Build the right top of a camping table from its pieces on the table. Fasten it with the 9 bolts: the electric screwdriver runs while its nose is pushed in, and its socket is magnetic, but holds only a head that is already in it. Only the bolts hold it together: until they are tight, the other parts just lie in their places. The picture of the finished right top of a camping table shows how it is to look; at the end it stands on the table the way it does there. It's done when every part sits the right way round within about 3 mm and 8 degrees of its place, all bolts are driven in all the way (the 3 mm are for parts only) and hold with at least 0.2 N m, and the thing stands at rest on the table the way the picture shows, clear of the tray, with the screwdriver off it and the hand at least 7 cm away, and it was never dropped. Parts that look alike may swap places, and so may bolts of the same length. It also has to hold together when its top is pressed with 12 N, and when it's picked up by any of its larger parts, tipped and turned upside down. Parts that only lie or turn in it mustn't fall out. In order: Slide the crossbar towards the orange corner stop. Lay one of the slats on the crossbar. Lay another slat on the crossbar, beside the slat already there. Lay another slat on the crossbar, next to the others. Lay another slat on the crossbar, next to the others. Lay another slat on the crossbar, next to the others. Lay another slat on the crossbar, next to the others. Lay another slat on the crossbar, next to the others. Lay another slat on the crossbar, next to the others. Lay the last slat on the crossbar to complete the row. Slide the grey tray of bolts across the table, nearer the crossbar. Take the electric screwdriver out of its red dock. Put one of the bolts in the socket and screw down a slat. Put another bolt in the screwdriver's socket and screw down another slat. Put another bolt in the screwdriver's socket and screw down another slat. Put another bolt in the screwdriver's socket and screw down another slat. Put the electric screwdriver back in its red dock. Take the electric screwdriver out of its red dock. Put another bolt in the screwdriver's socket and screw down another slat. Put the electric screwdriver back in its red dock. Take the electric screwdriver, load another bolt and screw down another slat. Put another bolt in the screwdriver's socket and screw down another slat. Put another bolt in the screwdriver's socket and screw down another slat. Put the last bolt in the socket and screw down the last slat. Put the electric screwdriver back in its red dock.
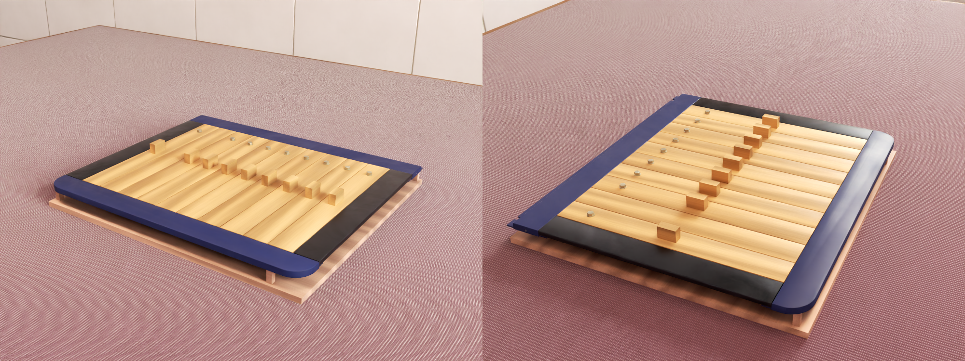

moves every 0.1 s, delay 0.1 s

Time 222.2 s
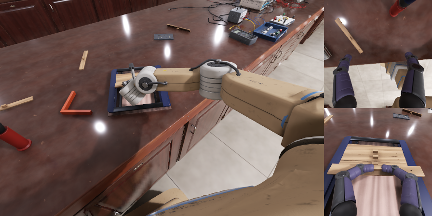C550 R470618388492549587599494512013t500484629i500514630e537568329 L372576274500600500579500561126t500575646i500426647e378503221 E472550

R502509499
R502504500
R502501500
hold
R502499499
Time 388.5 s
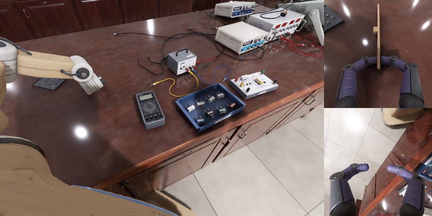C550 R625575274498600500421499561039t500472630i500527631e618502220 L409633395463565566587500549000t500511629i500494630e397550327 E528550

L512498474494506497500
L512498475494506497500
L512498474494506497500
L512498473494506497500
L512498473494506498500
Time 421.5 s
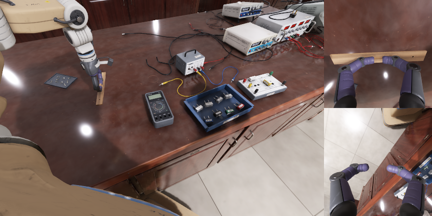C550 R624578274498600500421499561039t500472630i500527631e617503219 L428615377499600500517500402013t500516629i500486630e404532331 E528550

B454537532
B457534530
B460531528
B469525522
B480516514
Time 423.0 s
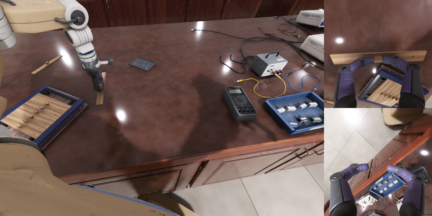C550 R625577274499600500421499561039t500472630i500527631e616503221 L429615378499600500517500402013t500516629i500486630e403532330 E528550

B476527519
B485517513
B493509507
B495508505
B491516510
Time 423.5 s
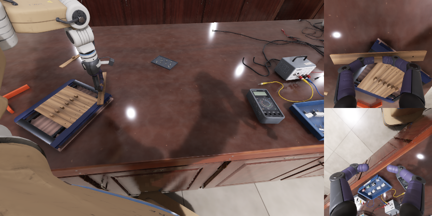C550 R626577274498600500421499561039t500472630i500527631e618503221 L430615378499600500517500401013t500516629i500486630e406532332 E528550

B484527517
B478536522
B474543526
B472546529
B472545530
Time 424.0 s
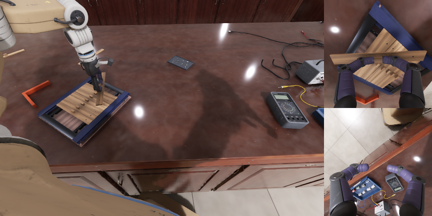C550 R624577274499600500421499561039t500472630i500527631e618503220 L429615378499600500517500402013t500516629i500486630e405532332 E528550

B472544529
B477538524
Li500509496 B481531519
B488520513
B494510507
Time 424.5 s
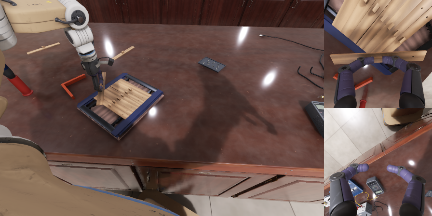C550 R626577274499600500421499561039t500472630i500527631e619503221 L430615378500600500517500402013t500516629i500486630e406532331 E528550

B496509505
B494517509
B490528516
Li500508496 B485539522
B482546526
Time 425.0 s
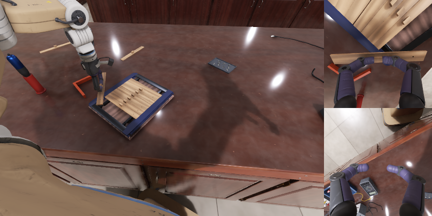C550 R624578274498600500421499561039t500472630i500527631e615503222 L428615378499600500517500402013t500516629i500486630e401532331 E528550

B480551529
B480551530
B481548528
B483543525
B486535520
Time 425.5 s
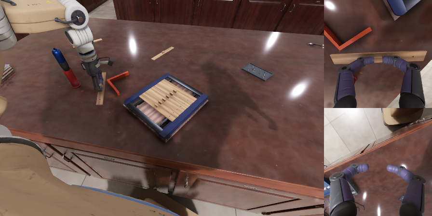C550 R625577274499600500421499561039t500472630i500527631e619503220 L429615378499600500517500402013t500516629i500486630e406532332 E528550

B491524514
B496511507
hold
hold
hold
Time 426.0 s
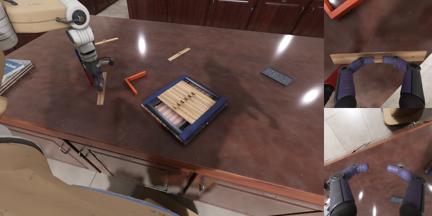C550 R626578274498600500421499561039t500472630i500527631e619503220 L430615378499600500517500401013t500516629i500486630e406532332 E528550

hold
hold
hold
hold
hold
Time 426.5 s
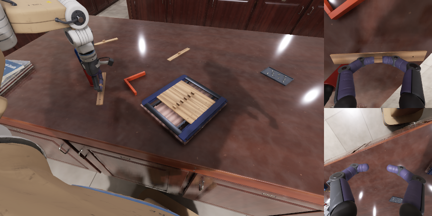C550 R625577274499600500421499561039t500472630i500527631e618503220 L429615378499600500517500402013t500516629i500486630e406532332 E528550

hold
hold
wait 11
L501498498500502500500
L502498498500505500500
L505499497500510500500
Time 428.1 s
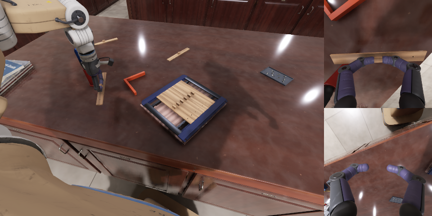C550 R625577274499600500421499561039t500472630i500527631e618503220 L429615378499600500515500401013t500516629i500486630e406532332 E528550

L509499496500517500500
L512499495500524500500
L514498494500530500500
L516499493500534500500
L518499493500536499500
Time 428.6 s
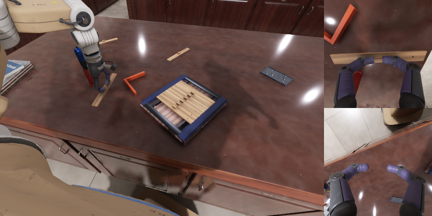C550 R625577274499600500421499561039t500472630i500527631e618503220 L435615376499600500476500403013t500516629i500486630e408531332 E528550

L519499493500539499500e512494504
L519499493500539499500
L518499493500538500500
L518499493500538500500
L518498493500538499500
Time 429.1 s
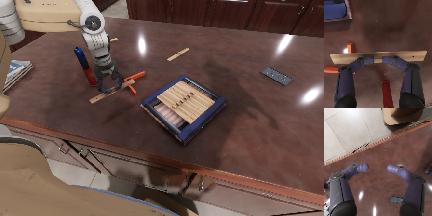C550 R625578274499600500421499561039t500472630i500527631e618503220 L446616373499600500415500447013t500516629i500486630e413529334 E528550

L518499493500537499500
L517499493500536499500e515494503
L518499493500538500500
L518498493500539500500
L519499493500540499500
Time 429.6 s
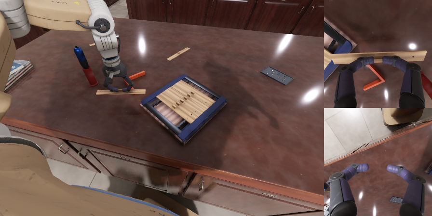C550 R625577274499600500421499561039t500472630i500527631e618503220 L455615370500600500400500506013t500516629i500486630e417526335 E528550

L518499493500539499500
L518499493500539499500
L518499493500538499500
L517499494500536499500
L516499494501536499500e513503503
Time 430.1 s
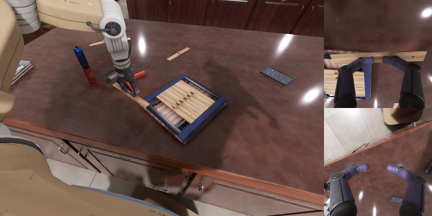C550 R625577274499600500421499561039t500472630i500527631e618503220 L465616366502600499428502570013t500516629i500486630e424524336 E528550

L517499493501537499500
L517499493500538499500
L518499493500538500500
L518499493501538499500e515504503
L518499493501539499500
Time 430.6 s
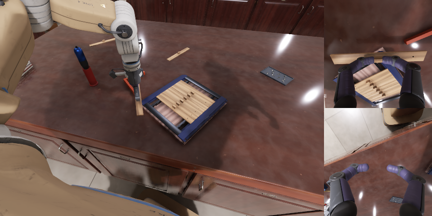C550 R625577274499600500421499561039t500472630i500527631e618503220 L474616362502600499488501599013t500516629i500486630e431523337 E528550

L517499493500539499500
L516500494500537499500
L517499494501536499500e516504501
L518499493501538499500
L518499493500539499500
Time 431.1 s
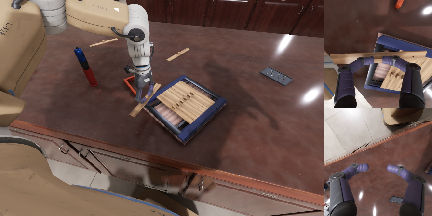C550 R625578274498600500421499561039t500472630i500527631e618503220 L483617359502600498554500584013t500516629i500486630e438525337 E528550

L518499493500539499500
L518499493501539499500e518501498
L517499493501539499500
L517499494500538498500
L517498494500537498500
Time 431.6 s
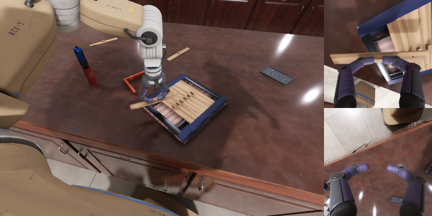C550 R625577274498600500421499561039t500472630i500527631e618503220 L493616356502600497598499522013t500516629i500486630e448523336 E528550

L517500493501537499500e519503498
L517500493501538499500
L517500494500537499500
L516501494500538499500e519504495
L515502494501535498500
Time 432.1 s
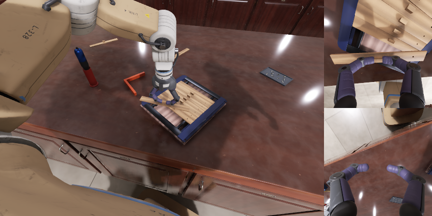C550 R625578274498600500421499561039t500472630i500527631e618503220 L501618354501600496592498462013t500516629i500486630e455524335 E528550

L513507494501530498500e514510498
L510511496501522499500
L505515496500513499500
L502516497500507499500
L500513499500503500500
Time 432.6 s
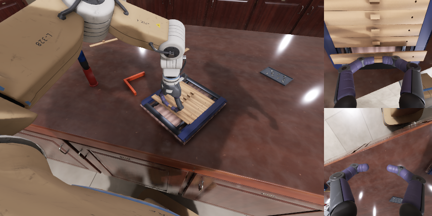C550 R625578274498600500421499561039t500472630i500527631e618503220 L507623352501600496569496428013t500516629i500486630e461527334 E528550

L499511500
L499507500e502512501
L499503499
hold
hold
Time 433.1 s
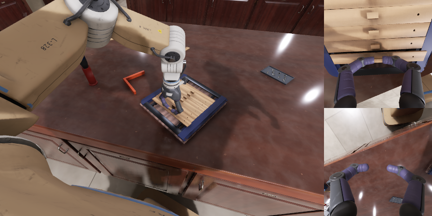C550 R625576274498600500421499561039t500472630i500527631e617502220 L507626352501600496568497427013t500516629i500486630e462530334 E528550

hold
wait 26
L498500500
L498501500500500499500
L497503501
L497503501
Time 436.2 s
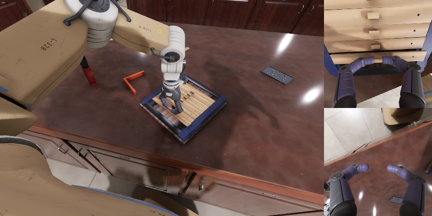C550 R625576274498600500421499561039t500472630i500527631e617502220 L507627352501600496568496427013t500516629i500486630e462531334 E528550

L497502501501501499500
L497500501
L497499502501500500500
L497500501
L498501500501500501500
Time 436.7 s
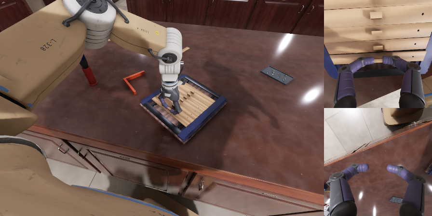C550 R625576274498600500421499561039t500472630i500527631e617502220 L506628353502600497567496426013t500516630i500486630e461531334 E528550

L498501500502500501500
L499500500501500501500t500495497
L499500500
L500500500
Lt500494497
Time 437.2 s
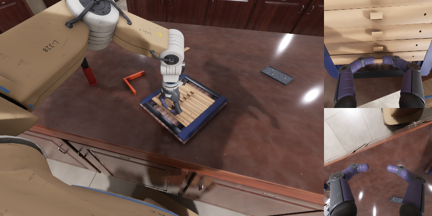C550 R625576274498600500421499561039t500472630i500527631e617502220 L506629353501600499567499426013t500516629i500487630e462532334 E528550

Li500509496
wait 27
L499500500500500500500t500495498i500507497
L499499500t500498499i500502499
Lt500503500i500496500
Lt500506501i500493501
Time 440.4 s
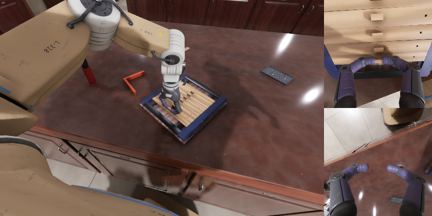C550 R625576274498600500421499561039t500472630i500527631e617502220 L507629354500600499567499426012t500515629i500487629e463532334 E528550

Lt500509501i500490501
Lt500509501i500491501
Lt500507501i500493501
Lt500505501i500495501
Li500496501
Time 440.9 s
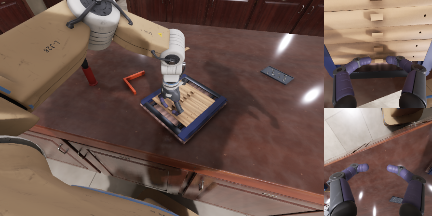C550 R625576274498600500421499561039t500472630i500527631e617502220 L507629354501600499567499426033t500526630i500477630e463532334 E528550

L499497499
L499494499t500501501i500498501
L499486499t500496500i500501500
L498478499t500493498i500507498
L498477499t500490496i500512495
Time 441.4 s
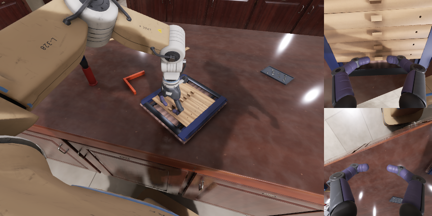C550 R625576274498600500421499561039t500472630i500527631e617502220 L507625354501600499567499426034t500526630i500475631e462530334 E528550

L498482499t500491496i500513494
L499489499t500503502i500496502
Lt500506503i500492504
hold
hold
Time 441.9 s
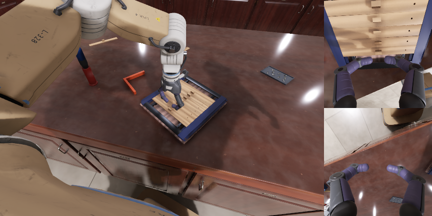C550 R625576274498600500421499561039t500472630i500527631e617502220 L507619354501600499567499426027t500523630i500479630e461525333 E528550

hold
hold
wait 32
B498504496
B494514487
B489528474
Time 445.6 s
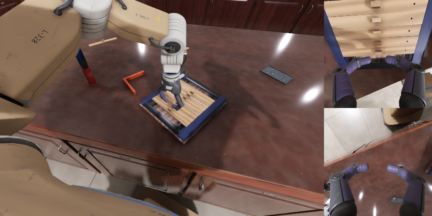C550 R624576274498600500421499561039t500472630i500527631e617502221 L506619353500600499567499426030t500524630i500477630e460525333 E528550

B485541462
B482549455
B480554450
B481554450
B482550453
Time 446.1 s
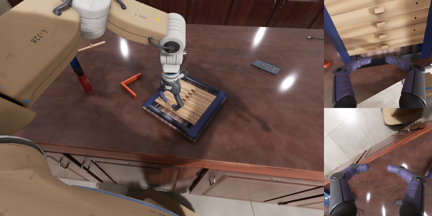C550 R625576274498600500421499561039t500472630i500527631e618502221 L506619354501600499567499426030t500524630i500477630e461525334 E528550

B485540462
B488529473
B494515486
B495510491
B489515485
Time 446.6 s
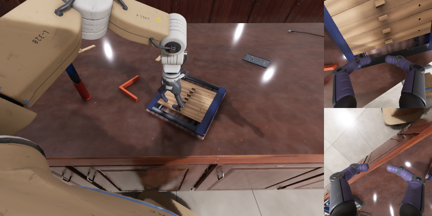C550 R625576274499600500421499561039t500472630i500527631e619502221 L507619354501600499567498426030t500524630i500477630e462526333 E528550

B481526472
B474536461
B469543454
B467547450
B468546451
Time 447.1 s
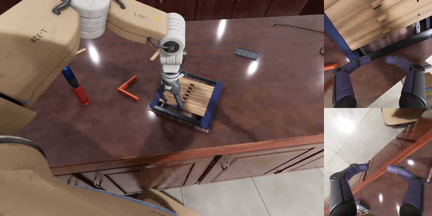C550 R624576274499600500421499561039t500472630i500527631e618502220 L506619354501600499567499426030t500524630i500477630e461525334 E528550

B471542455
B475535463
B483523476
B491511488
B492507491
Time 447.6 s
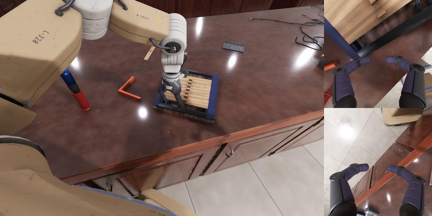C550 R625576274499600500421499561039t500472630i500527631e619503221 L507619354501600499567498426030t500524630i500477630e463526334 E528550

B484513482
B474522470
B464530460
B458535453
B456537450
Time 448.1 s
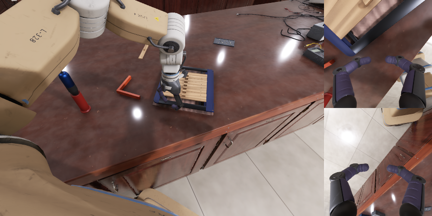C550 R624576273499600500421499561039t500472630i500527631e620502223 L506619353501600499567499426030t500524630i500477630e461525334 E528550

B456537450
B462532457
B469526465
B481516478
B490508489
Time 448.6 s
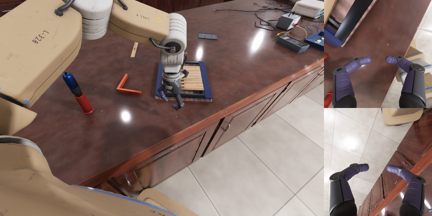C550 R625576274499600500421499561039t500472630i500527631e620503223 L507619354501600499567499426030t500524630i500477630e463526334 E528550

B489506489
B478510480
B465516467
B455521457
B449524450
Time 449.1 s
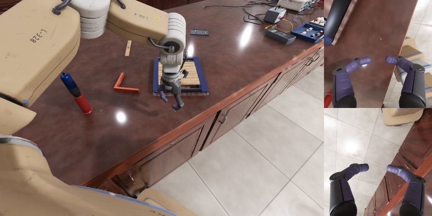C550 R624576273498600500421499561039t500472630i500527631e617502219 L506619353501600499567499426030t500524630i500477630e459525333 E528550

B448525449
B449525451
B457520459
B467515469
B481509482
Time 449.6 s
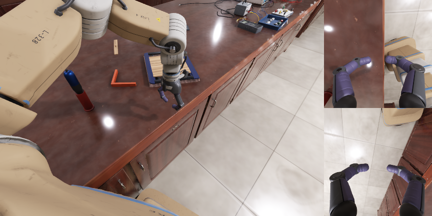C550 R625576274499600500421499561039t500472630i500527631e620502224 L507619354501600499567499426030t500524630i500477630e462526335 E528550

hold
hold
hold
hold
hold
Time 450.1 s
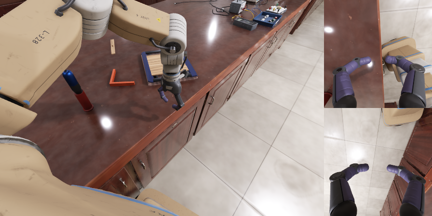C550 R625576274498600500421499561039t500472630i500527631e617502220 L506619353500600499567499426030t500524630i500477630e461526333 E528550

hold
L499499500
hold
hold
hold
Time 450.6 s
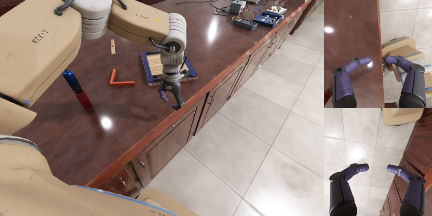C550 R625576274498600500421499561039t500472630i500527631e617502220 L506619354501600499567499426030t500524630i500477630e461525333 E528550

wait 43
L498499502
L497499506501499501500
L496498514503498501500t500504500i500496500
L494498522505498502500
L492497532507496501500e507509499
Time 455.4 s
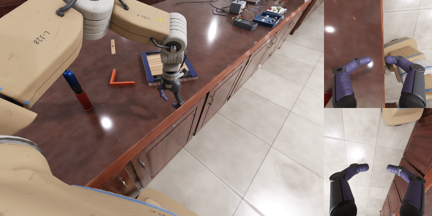C550 R625576274498600500421499561039t500472630i500527631e617502220 L506619357500600500569501427032t500525630i500476630e462526333 E528550

L491494540510494500500
L488490545514490497500
L487484545516488492500
L486479543518485487500
L485473541519483481500
